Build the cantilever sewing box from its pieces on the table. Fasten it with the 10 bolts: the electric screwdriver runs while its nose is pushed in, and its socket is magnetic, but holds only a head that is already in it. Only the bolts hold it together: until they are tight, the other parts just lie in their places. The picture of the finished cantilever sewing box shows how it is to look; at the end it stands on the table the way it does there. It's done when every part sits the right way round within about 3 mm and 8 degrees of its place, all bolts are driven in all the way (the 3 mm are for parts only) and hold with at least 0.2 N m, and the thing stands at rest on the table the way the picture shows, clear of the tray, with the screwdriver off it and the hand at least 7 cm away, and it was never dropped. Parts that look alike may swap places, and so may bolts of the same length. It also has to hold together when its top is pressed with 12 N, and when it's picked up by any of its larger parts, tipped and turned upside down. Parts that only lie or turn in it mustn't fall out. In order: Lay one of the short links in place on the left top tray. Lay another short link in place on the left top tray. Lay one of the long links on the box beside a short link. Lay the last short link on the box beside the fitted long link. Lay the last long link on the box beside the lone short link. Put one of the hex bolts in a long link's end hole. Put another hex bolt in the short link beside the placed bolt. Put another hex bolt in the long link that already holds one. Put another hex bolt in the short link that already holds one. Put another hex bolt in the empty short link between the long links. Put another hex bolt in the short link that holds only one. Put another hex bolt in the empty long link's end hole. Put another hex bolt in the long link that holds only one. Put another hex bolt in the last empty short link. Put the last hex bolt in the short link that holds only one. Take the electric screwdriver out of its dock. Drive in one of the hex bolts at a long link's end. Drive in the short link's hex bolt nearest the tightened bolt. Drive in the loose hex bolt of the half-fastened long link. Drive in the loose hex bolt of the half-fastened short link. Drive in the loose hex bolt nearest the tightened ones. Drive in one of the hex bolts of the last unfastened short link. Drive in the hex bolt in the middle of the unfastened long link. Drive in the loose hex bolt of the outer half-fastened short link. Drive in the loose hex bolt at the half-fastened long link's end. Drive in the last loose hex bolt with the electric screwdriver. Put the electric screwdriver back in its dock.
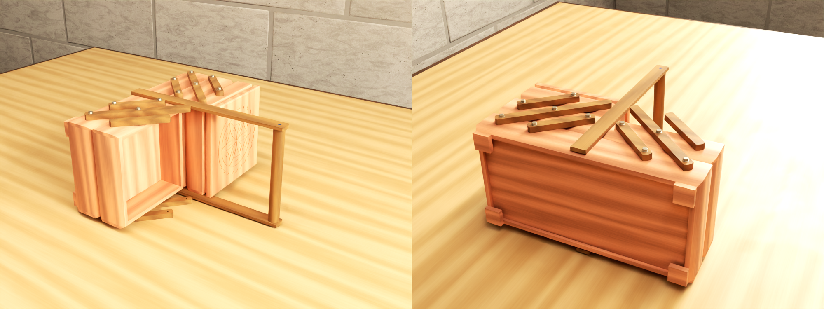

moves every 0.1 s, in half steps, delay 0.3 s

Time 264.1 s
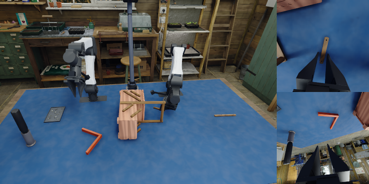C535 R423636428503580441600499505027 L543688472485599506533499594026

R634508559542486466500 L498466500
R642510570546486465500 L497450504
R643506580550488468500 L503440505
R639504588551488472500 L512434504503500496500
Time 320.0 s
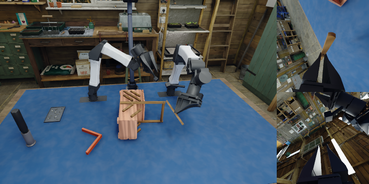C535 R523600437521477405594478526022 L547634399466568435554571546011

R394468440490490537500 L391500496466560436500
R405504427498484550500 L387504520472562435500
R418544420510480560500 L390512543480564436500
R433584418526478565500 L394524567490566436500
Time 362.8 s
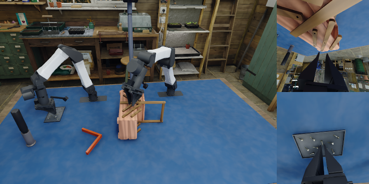C535 R372686452498600502531503405009 L493639421461578452578501438021

hold
R496510501
hold
hold
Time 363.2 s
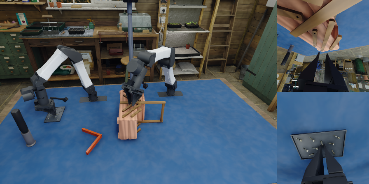C535 R371687452498600503530503405009 L493639421461578452578501438021

R496504501502502502491
hold
hold
hold
hold
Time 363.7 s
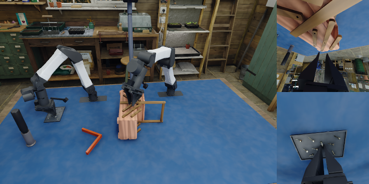C535 R371688452498600503530503405009 L493639421461578452578501438021

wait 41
R496494501 L502500502502500498494
R498476500 L502494502
R505452493498502500500 L497482504502506498500
R517428481492504497500 L491472507500518502500
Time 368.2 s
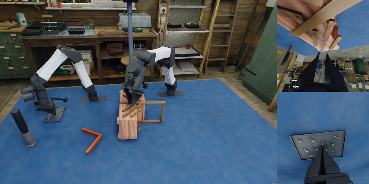C535 R372688452498600502530503405001 L493639421461578452578501438021

R542418464485508491500 L480464513495534505500
R574422443476512484500 L466458519488552512500
R602430424468516474500 L454454523481566515500
R618436410462520469500 L443448523474576520500
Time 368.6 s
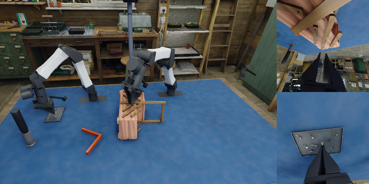C535 R371683450496600500530501405001 L492636420459577451578501437015

R626436401457522465500 L436440522465582525500
R631432404458522461500 L434440521461584526500
R636426413461522455500 L433438523457582527500
R639420420463520451500 L435432526455582529500
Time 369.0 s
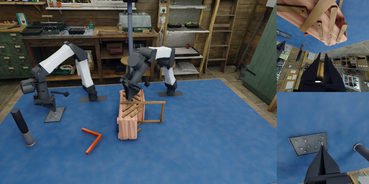C535 R381673441501599488528488405001 L488631423445573458561501421015

R641414432466518448500 L439430528450580530500
R645408445471514444500 L440426533448578532500
R645404459475510441500 L441428537448576534500
R645400471480506438500 L439430539448570534500
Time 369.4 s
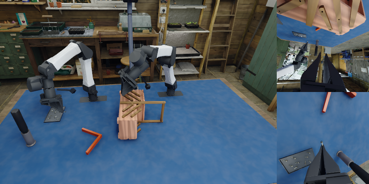C535 R399663429515594469518466408001 L481624426426561471530492405015

R642396487484504435500 L437442536452562531500
R640392499489500433500 L435462528462548524500
R638390513495496432500 L436478520473534518500
R634390526499492431500 L446492507482518511500
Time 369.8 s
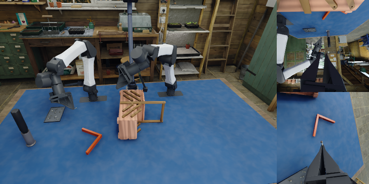C535 R420651422535583456506452413001 L473617431412546488500475403015

R624394537505488434500 L458498499490508509500
R610402545508488439500 L467498501
R592414546511488445500 L472500499
R572430540511488455500 L478502500
